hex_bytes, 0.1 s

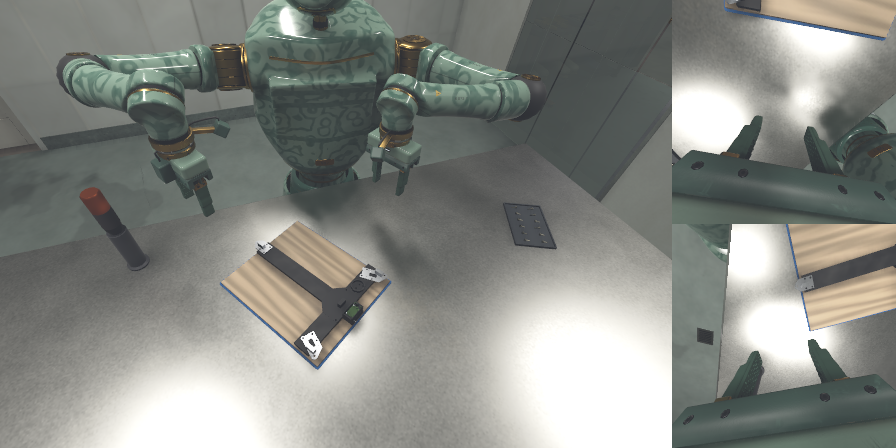R -274 462 491, 0 100 0, 74 0 -68, 65. L 124 521 615, 0 100 0, -72 0 69, 59. Base. Camera 643, 0 73 68, 100 0 0

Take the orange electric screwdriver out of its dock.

79F7C87A47FC80099669C800800800800800800770800800800
